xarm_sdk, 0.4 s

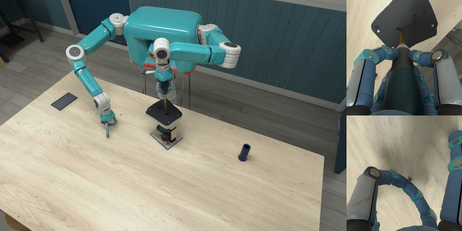R 473 -206 20, 0 0 -100, -30 95 0, 0, tips 0 -4 111, 76 0 122, 0 6 111, -84 0 119. L 439 144 367, -4 0 -100, -34 -94 1, 22, tips 0 17 122, 20 0 123, 0 -18 123, -16 0 123. Base. Camera 1212 430 1079, -64 -21 -74, -29 96 -1
right.set_servo_cartesian([473.4, -205.9, 19.6, -179.8, -0.1, -162.4])
right.set_gripper_position(0)
right.move_thumb(0.0, -4.4, 110.7)
right.move_index(76.4, 0.0, 121.8)
right.move_middle(0.0, 6.2, 110.9)
right.move_ring(-83.5, 0.0, 118.5)
left.set_servo_cartesian([439.4, 144.3, 367.3, 179.5, 2.0, -20.1])
left.set_gripper_position(152)
left.move_thumb(0.0, 17.5, 122.4)
left.move_index(19.9, 0.0, 122.5)
left.move_middle(0.0, -18.4, 122.5)
left.move_ring(-15.5, 0.0, 122.6)
base.move(0.0, 0.0, 0.0)

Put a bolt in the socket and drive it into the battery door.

right.set_servo_cartesian([467.4, -207.2, 33.7, -183.0, 0.4, -168.2])
right.move_thumb(0.0, 4.0, 102.9)
right.move_index(75.8, 0.0, 121.4)
right.move_middle(0.0, -7.8, 98.9)
right.move_ring(-84.3, 0.0, 118.2)
left.set_servo_cartesian([439.4, 144.3, 368.2, 179.5, 2.0, -20.1])
left.set_gripper_position(52)
left.move_thumb(2.0, -4.6, 109.3)
left.move_index(-13.1, 1.0, 100.5)
left.move_middle(8.0, 13.6, 99.5)
left.move_ring(11.5, 1.0, 103.6)
base.move(0.2, 0.0, 0.0)
